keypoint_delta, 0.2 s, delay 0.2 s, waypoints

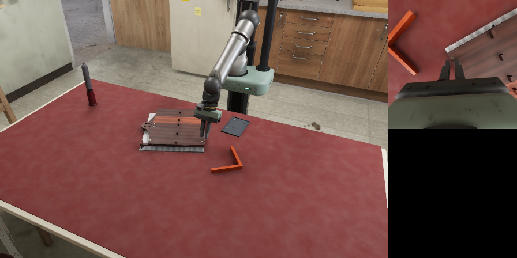R 48 793 1060, -15 95 -29, -90 -1 44, 11. Base. Camera 1616, 0 58 81, 100 0 0

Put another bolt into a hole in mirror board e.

R508477510525511539521510530 B500500500
